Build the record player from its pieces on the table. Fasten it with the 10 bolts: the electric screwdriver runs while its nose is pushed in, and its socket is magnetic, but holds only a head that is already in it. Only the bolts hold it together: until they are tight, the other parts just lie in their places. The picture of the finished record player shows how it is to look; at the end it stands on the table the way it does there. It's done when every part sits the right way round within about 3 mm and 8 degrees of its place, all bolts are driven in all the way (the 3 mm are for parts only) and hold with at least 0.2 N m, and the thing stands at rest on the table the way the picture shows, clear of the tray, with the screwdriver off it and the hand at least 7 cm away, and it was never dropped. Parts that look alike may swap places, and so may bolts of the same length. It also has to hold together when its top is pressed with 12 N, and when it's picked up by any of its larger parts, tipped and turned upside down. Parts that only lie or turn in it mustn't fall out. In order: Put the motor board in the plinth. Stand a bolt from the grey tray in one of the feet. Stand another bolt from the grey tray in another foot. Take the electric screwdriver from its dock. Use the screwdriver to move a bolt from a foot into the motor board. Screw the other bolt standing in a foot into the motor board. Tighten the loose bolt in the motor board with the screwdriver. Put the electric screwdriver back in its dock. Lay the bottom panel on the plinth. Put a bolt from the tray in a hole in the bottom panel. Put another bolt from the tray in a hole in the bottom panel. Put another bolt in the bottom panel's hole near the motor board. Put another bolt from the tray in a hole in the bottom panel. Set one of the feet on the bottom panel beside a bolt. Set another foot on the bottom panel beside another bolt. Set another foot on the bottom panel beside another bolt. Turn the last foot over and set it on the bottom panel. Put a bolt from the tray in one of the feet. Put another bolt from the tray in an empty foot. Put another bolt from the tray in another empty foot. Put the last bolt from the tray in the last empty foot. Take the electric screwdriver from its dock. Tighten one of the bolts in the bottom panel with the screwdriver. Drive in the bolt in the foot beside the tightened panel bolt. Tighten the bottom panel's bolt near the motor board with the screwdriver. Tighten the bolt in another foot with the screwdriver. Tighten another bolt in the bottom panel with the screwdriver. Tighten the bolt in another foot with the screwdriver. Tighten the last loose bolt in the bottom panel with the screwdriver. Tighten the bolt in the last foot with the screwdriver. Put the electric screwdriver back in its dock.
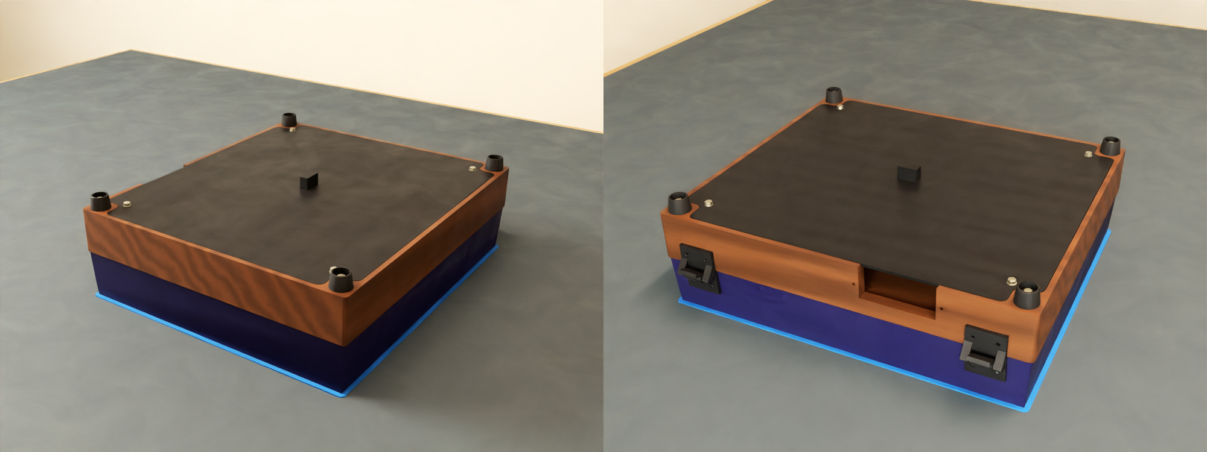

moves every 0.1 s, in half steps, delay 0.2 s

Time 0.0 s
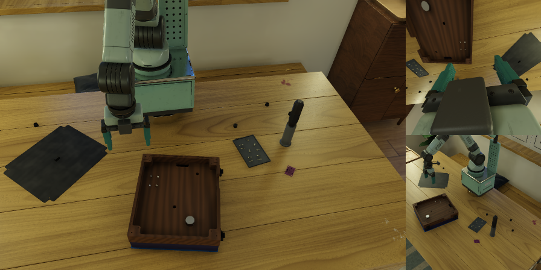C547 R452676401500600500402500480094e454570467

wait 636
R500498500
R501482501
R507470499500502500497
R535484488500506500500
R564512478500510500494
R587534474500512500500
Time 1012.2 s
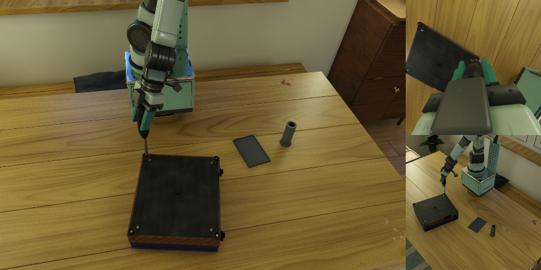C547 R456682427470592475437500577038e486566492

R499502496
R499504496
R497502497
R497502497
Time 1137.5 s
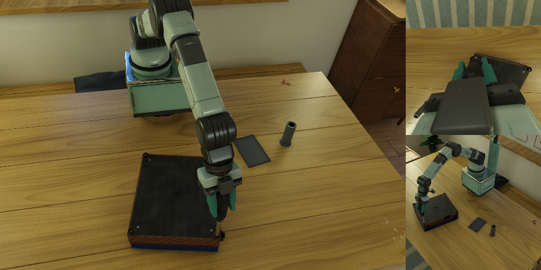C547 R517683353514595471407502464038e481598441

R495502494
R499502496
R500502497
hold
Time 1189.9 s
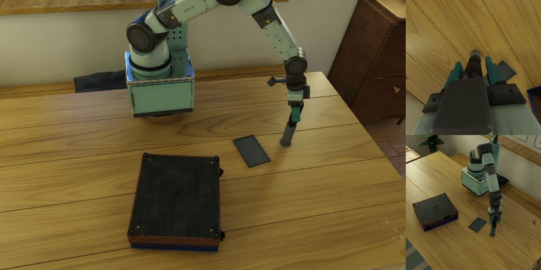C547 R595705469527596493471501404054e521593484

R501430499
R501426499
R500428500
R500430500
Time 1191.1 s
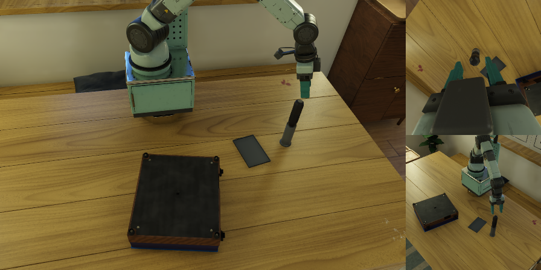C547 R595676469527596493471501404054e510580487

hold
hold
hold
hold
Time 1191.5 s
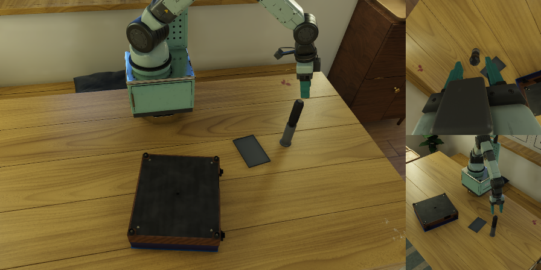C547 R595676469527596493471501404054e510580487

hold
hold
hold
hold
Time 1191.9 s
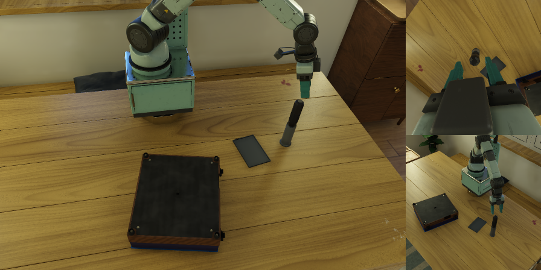C547 R595676469527596493471501404054e510580487

done
